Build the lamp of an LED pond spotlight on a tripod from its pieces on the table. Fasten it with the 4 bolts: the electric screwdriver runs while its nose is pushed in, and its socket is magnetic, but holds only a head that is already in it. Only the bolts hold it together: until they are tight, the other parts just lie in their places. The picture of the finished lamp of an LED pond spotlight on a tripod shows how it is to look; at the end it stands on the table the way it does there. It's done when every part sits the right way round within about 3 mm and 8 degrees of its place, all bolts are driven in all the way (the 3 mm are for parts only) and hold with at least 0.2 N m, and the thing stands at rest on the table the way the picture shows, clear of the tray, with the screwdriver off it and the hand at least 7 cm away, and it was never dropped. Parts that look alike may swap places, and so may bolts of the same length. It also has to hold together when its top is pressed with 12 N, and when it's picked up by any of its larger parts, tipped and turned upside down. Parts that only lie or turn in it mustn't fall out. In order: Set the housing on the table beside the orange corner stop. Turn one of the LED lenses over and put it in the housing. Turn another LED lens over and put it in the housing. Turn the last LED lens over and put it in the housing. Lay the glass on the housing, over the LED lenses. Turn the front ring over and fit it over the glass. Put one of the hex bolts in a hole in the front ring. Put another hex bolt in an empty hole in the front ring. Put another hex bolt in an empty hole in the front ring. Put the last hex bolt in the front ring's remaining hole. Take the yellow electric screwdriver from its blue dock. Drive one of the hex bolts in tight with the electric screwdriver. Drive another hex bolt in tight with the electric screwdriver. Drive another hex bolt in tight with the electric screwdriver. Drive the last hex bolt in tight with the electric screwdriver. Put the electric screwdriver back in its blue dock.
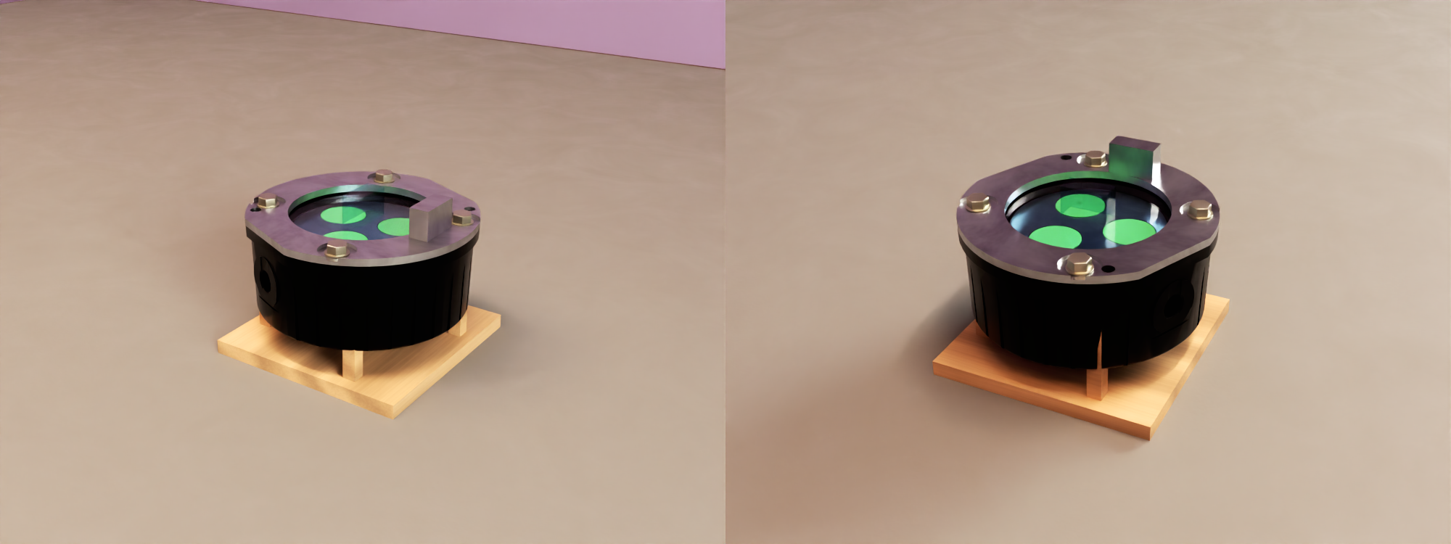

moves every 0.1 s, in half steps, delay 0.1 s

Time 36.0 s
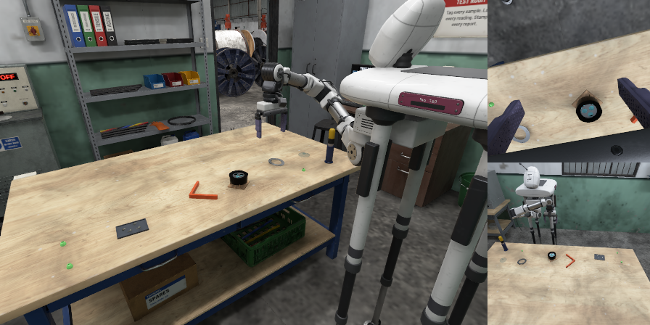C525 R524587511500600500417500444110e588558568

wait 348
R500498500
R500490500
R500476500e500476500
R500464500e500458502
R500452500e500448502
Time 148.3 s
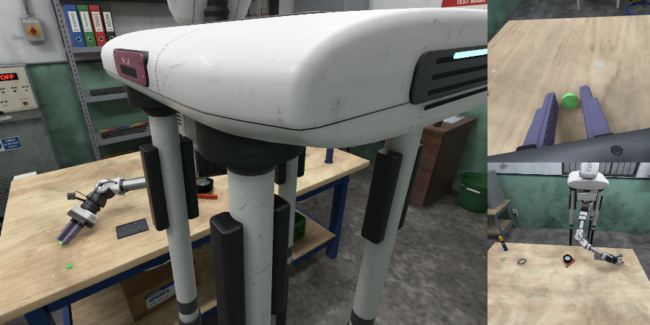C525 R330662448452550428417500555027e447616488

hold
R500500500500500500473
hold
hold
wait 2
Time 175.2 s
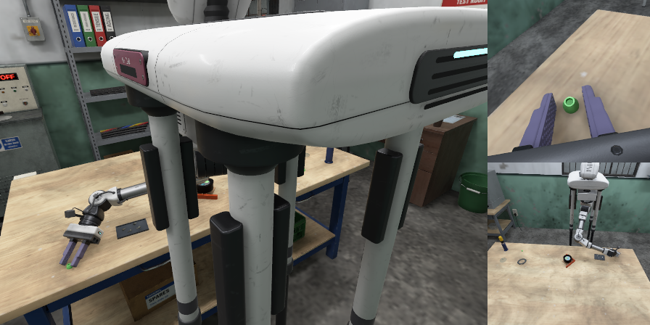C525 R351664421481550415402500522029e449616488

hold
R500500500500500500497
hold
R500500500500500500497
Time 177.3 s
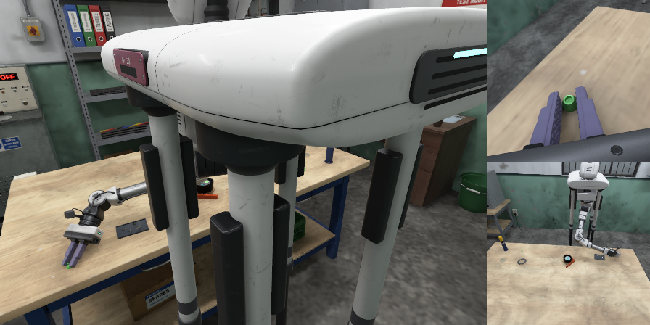C525 R351664421482553417402500522018e449615489

R500490498526500495500
R500492500532500493500
R500496500534500493500
R498498500536500493500
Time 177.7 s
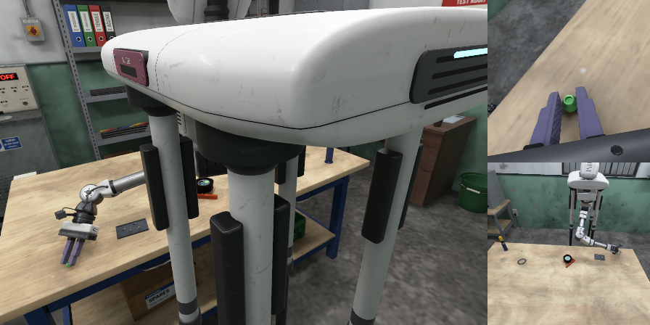C525 R351662420485572432402500522018e442601494

R500500500536500493500
R500500500536500491500
R502500500536500491500
R500500500536500493500
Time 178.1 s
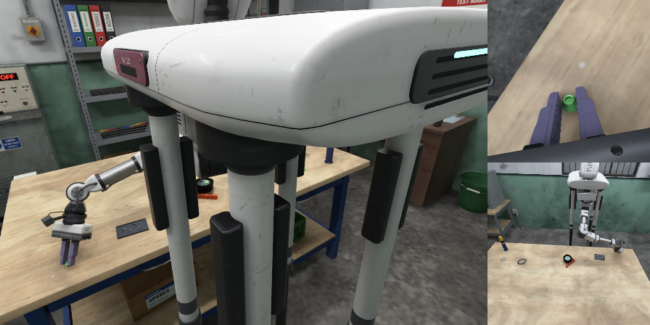C525 R351662420490588454402500522018e431585493

R500502500534500493500
R500500500534500491500
R500500500536500491500
R500500500536498493500
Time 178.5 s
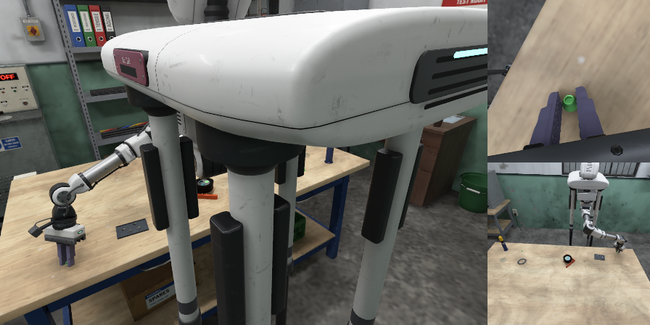C525 R351662420496598479402500522018e419573487

R502502500536498493500
R500502500536500493500
R500502500536500493500
R500502502536500493500
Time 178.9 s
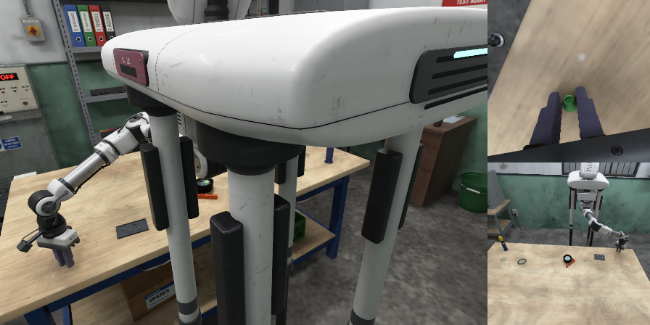C525 R351662420500600502402500521018e410568480

R500502502536500491500
R500504502536500491500
R500502500536500493500
R500502500536500493500
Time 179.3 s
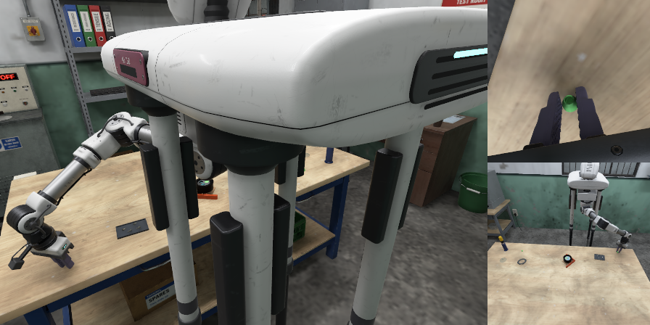C525 R351663421506596529402500521018e400564467

R500504500534500493500
R500506500528500493500
R500506500522500495500
R502504502516500498500
